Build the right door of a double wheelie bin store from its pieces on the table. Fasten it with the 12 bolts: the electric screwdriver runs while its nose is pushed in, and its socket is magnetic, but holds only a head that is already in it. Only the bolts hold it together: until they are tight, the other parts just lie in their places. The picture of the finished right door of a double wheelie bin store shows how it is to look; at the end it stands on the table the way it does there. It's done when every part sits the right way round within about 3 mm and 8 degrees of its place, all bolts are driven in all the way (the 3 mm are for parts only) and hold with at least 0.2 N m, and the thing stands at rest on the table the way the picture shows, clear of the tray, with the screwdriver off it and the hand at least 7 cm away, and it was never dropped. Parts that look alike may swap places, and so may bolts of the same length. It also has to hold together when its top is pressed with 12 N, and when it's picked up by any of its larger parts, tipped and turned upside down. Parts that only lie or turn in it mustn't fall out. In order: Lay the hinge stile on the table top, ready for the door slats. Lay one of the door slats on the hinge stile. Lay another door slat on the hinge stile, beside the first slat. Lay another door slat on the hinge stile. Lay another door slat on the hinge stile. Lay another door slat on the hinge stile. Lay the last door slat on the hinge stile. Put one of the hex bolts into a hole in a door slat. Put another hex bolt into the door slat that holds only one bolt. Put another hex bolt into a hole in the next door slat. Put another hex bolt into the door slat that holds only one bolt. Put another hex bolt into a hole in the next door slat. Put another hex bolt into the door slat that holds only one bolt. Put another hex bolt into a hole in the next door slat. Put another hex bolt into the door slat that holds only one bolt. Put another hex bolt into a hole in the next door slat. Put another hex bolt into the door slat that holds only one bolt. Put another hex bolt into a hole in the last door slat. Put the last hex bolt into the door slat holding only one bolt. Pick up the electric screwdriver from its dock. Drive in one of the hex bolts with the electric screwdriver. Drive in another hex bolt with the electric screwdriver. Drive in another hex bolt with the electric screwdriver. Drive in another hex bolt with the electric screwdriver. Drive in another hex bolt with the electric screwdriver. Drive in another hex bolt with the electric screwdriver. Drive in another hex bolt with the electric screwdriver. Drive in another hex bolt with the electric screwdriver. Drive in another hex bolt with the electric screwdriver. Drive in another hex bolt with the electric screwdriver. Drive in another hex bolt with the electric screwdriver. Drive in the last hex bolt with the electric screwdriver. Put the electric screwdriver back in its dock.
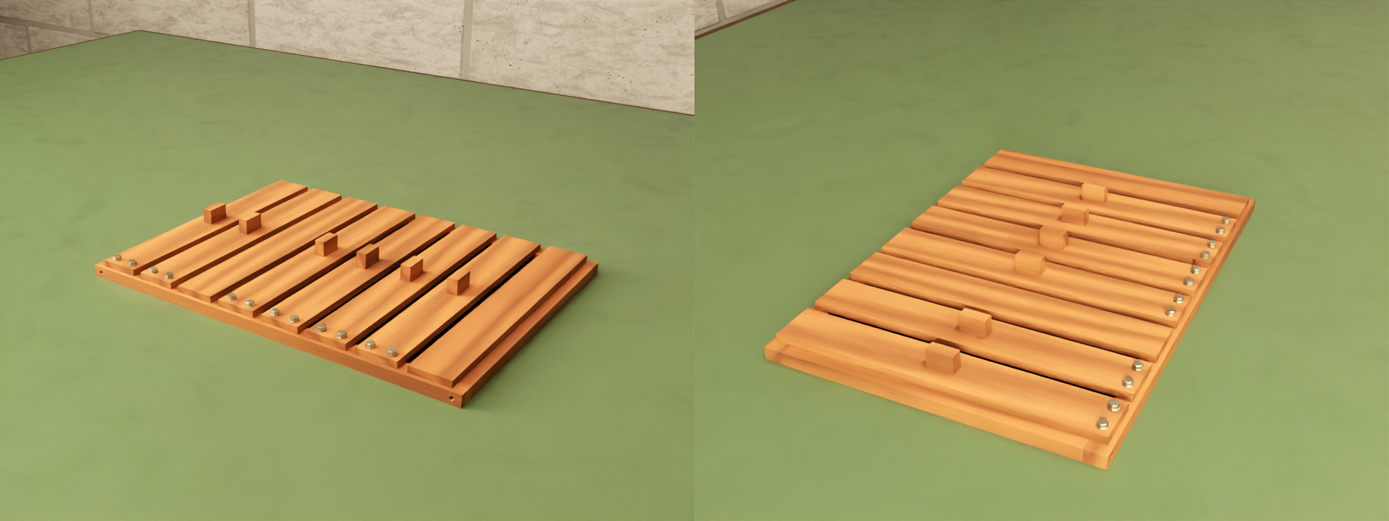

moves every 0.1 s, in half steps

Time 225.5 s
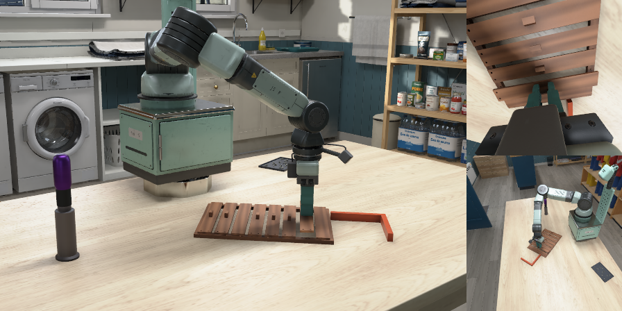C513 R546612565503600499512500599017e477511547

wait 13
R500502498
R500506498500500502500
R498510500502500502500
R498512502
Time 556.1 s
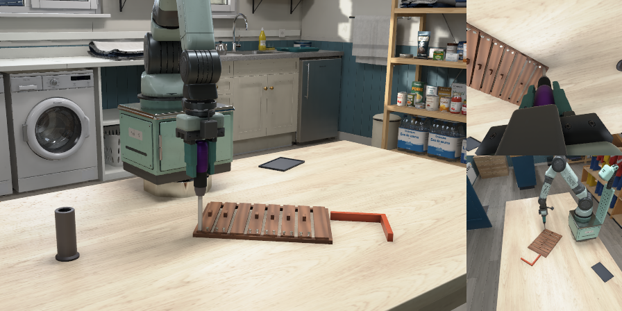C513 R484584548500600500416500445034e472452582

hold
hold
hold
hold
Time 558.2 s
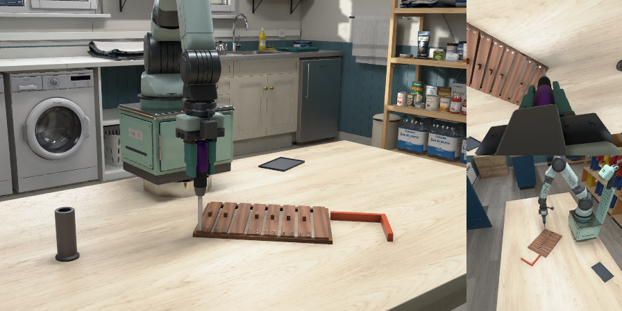C513 R484584548500600500416500445034e472452582

hold
R502506500
R506502498502500502500
R514500499503500510500
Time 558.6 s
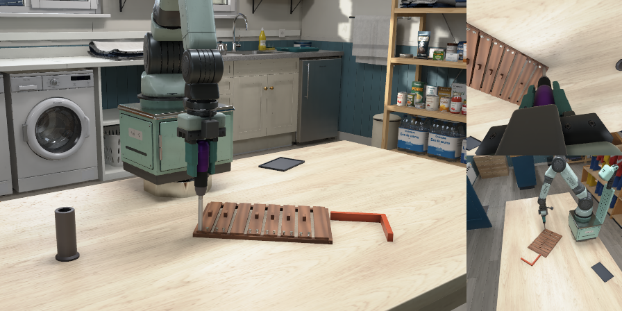C513 R484583548497600501416498445034e473452582

R522502499503500520500
R530506498503500526500
R536508496504500530500
R538510496504500530500
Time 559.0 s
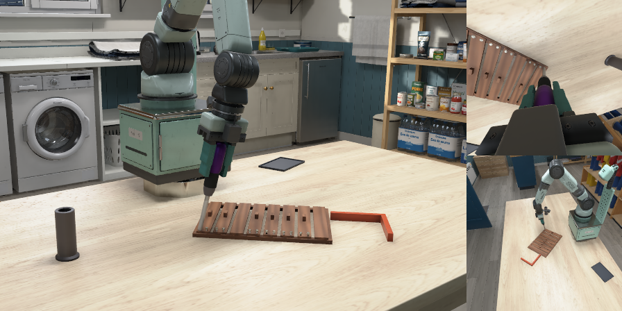C513 R492584547475597503419481445034e490456585

R536512498504500530500e574542500
R530512498505500526500
R522510497503500520500
R514504499501500510500
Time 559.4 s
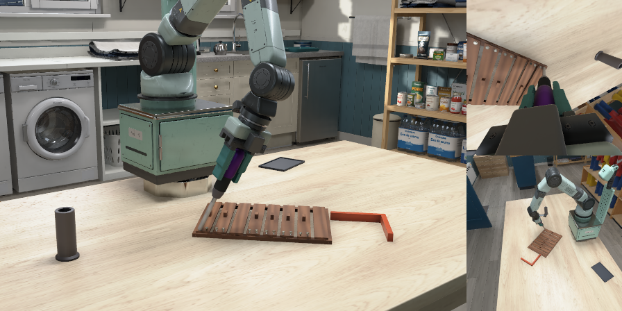C513 R497586546457590505424467444034e504465585

R506496498
R500488498500500496500
R492480500499500490500
R484478501497500482500
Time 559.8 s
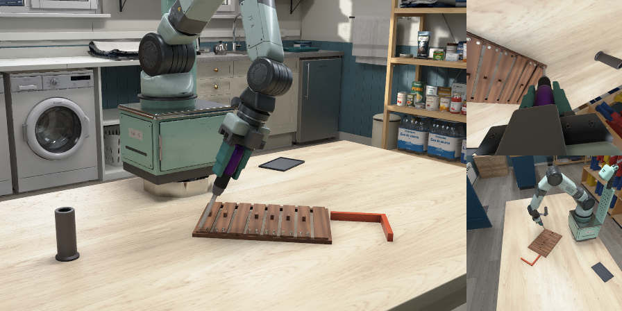C513 R497583546462592505422471444034e502463586

R478478503496500472500
R476480503496500468500
R476486503496500470500
R476492503498500472500
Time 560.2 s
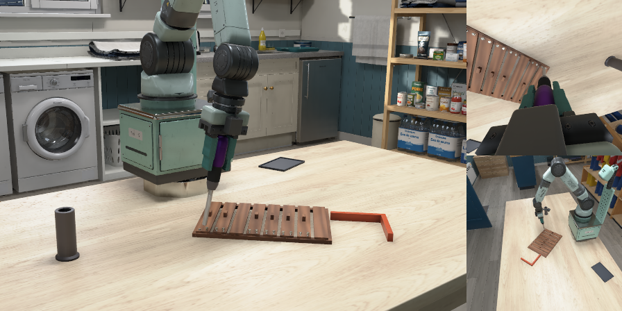C513 R491580547485599502417488445034e487454586

R480496503497500478500
R484500503497500482500
R486502503499500484500
R490500501499500488500
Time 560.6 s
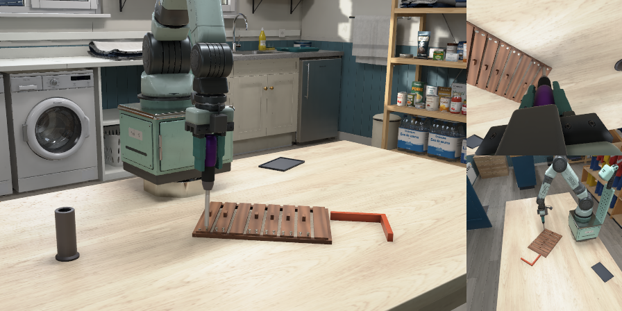C513 R488580548498600501417499445034e476451585

hold
hold
hold
hold
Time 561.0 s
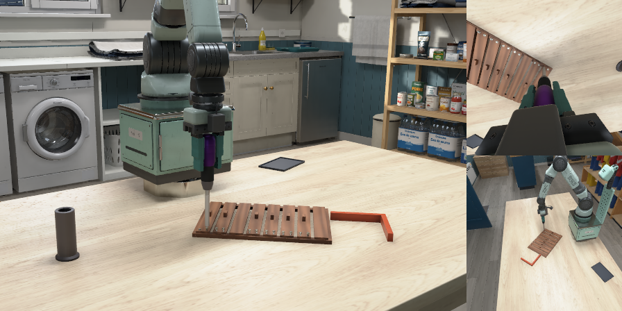C513 R488580548499600500417500445034e474451585

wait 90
R500502500
hold
R500502500
R500502500
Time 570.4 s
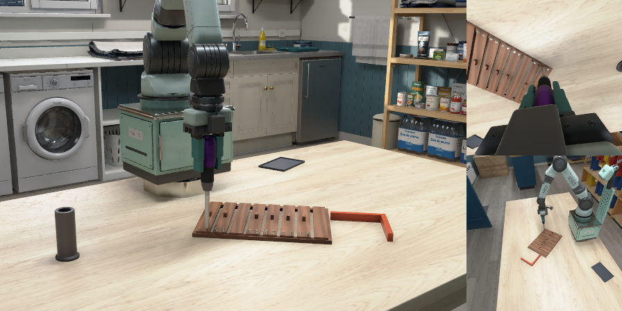C513 R488581548499600500417500445034e474451584

R500502500
R500502500
hold
hold
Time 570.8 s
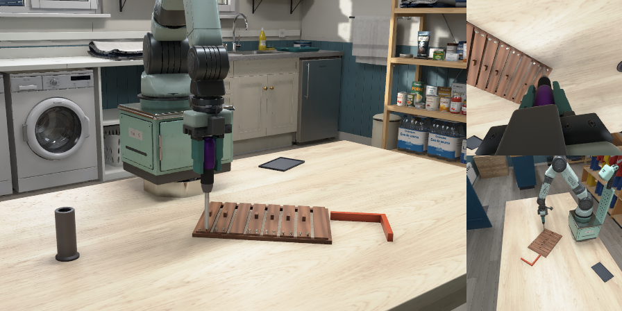C513 R487582548499600500417499445034e474451584

hold
hold
hold
hold
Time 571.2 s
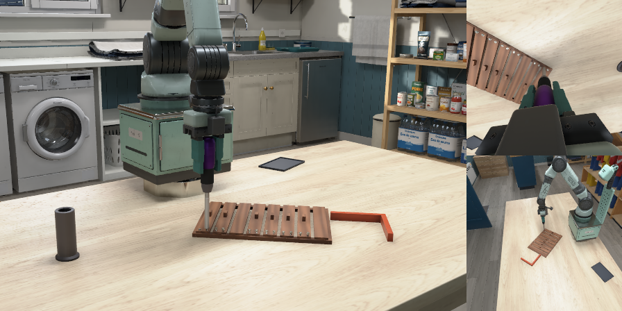C513 R487582548499600500417500445034e474451584

hold
hold
hold
hold
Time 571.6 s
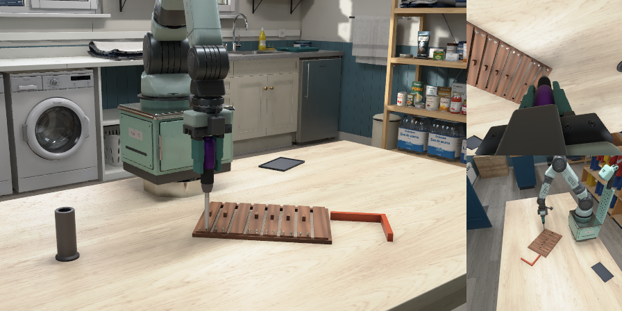C513 R487582548499600500417500445034e474451584

hold
hold
hold
hold
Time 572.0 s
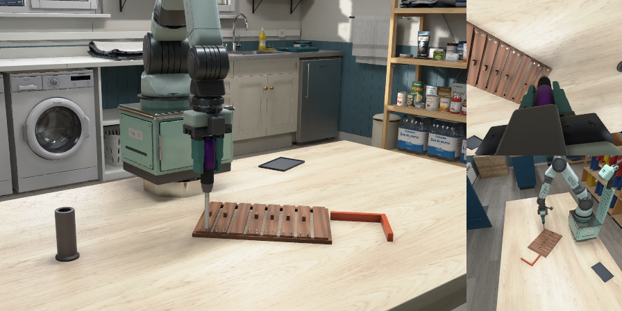C513 R487582548499600500417500445034e474451584

hold
hold
hold
hold
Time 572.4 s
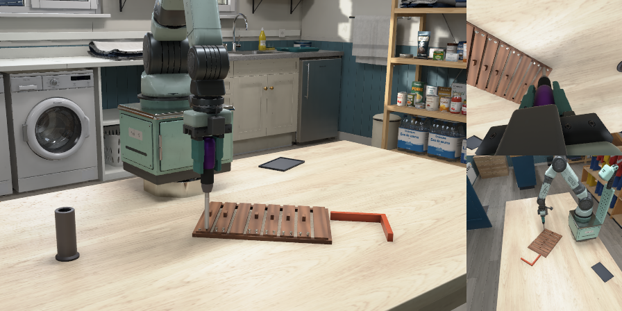C513 R487582548499600500417500445034e474451584

hold
hold
R500500500
R500504500
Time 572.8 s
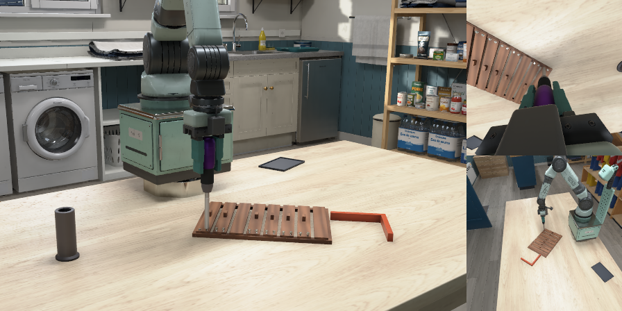C513 R487582548499600500417499445034e474451584

R500506502
R500510502
R500510500
R500510500
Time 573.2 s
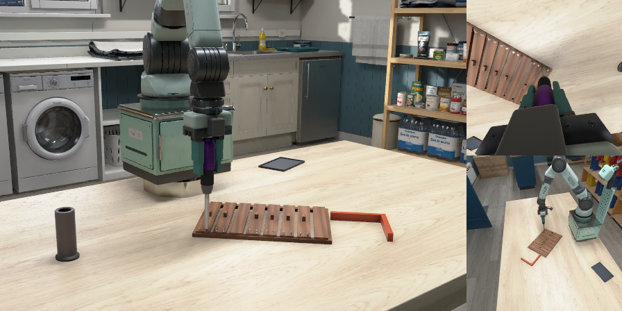C513 R487582548499600500417499445034e474452583

hold
R500508500500500498500
hold
hold
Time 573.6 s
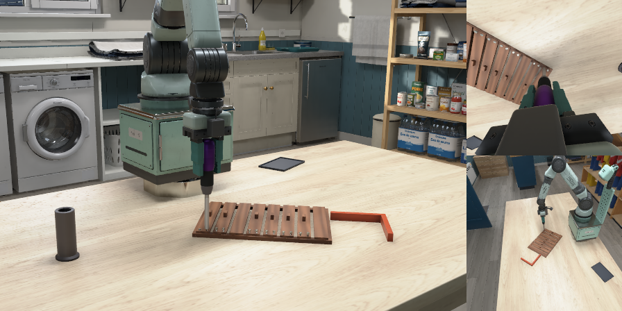C513 R487583548500600501417500445034e474452583

hold
hold
R500508502
hold
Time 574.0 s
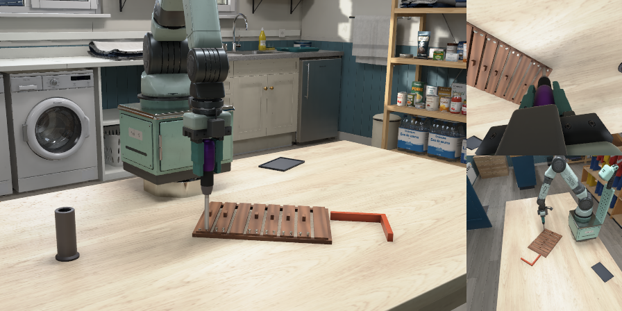C513 R487583548500600501417500445034e474452582

R500508502
hold
R500508500
hold
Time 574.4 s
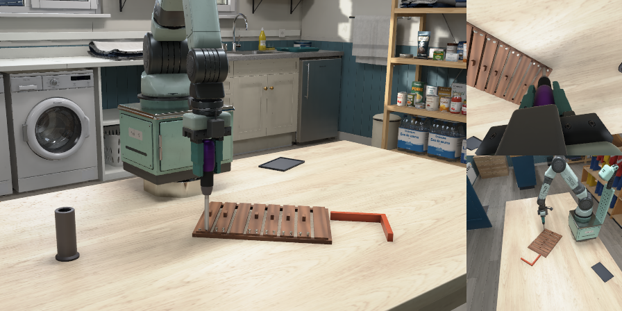C513 R487583548500600500417500445034e474452582

R500508500
hold
hold
R500508502
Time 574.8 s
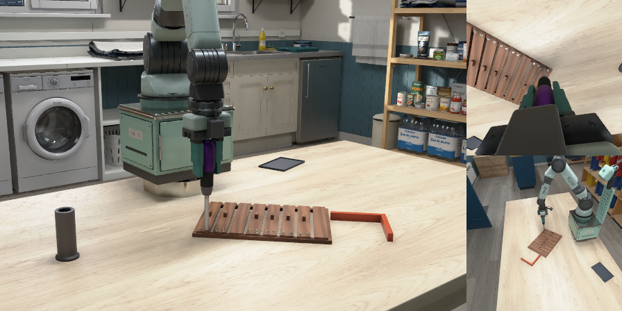C513 R487583548500600501417500445034e474453582

hold
R500510500
hold
hold
